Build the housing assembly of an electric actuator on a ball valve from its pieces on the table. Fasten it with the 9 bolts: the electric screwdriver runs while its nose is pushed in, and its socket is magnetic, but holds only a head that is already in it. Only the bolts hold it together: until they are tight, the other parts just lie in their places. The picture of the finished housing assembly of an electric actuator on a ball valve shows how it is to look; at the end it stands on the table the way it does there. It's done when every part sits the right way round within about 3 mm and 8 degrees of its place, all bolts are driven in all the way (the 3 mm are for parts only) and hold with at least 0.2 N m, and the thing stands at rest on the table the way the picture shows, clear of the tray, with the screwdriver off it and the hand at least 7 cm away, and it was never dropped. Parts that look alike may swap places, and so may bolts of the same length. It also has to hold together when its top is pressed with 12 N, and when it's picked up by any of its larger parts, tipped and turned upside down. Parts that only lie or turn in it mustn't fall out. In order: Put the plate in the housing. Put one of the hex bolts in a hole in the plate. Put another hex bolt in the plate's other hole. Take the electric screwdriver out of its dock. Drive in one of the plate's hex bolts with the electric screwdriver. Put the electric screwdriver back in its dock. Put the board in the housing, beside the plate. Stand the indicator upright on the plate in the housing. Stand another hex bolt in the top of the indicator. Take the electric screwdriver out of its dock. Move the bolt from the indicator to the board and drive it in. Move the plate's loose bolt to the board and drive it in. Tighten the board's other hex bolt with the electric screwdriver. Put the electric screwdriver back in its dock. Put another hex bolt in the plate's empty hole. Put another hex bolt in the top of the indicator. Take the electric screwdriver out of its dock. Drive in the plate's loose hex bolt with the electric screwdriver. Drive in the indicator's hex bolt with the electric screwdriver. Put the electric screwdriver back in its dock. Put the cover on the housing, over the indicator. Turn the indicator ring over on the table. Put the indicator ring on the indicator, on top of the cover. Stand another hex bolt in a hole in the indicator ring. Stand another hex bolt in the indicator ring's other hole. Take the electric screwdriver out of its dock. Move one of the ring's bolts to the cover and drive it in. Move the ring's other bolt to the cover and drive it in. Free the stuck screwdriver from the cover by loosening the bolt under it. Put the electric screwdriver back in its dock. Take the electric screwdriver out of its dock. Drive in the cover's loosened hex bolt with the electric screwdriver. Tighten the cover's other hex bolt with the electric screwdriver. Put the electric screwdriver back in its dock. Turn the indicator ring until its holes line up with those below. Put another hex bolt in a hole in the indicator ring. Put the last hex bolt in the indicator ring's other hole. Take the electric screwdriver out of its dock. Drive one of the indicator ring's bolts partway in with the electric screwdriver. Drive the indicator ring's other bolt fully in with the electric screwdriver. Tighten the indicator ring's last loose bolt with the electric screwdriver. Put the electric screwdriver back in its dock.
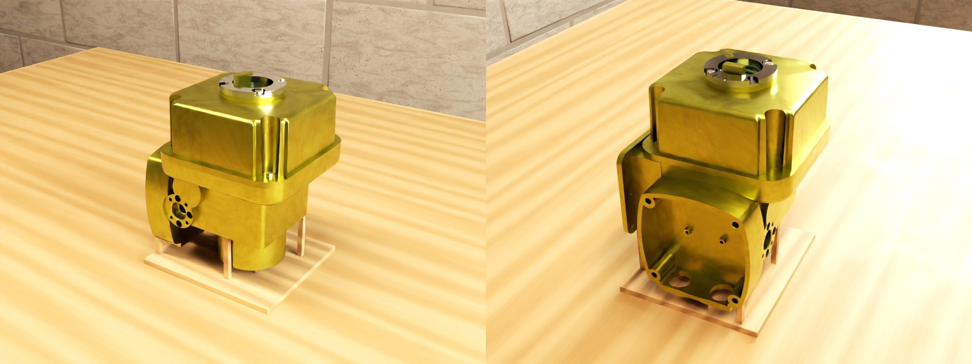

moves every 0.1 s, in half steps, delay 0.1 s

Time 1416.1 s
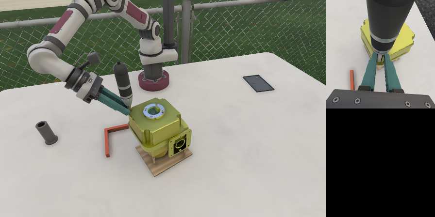C541 R471592355572569499499499400015

hold
hold
hold
hold
R501502502500504500500
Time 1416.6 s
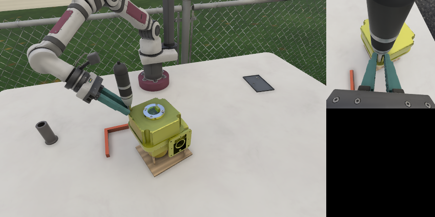C541 R471592355572570499499499400015

R501504502500514500500
R501504502500524500500
R501502502502528499500
R501502502502528499500
R501500502500528500500
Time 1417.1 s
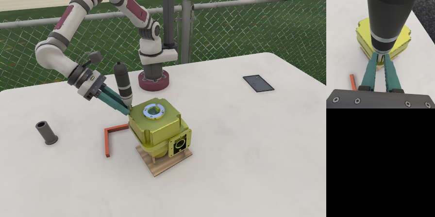C541 R471593356571569485479500402015

R501498502501528502500
R501498502501528502500
R500500500500524500500
R500500500500514500500
hold
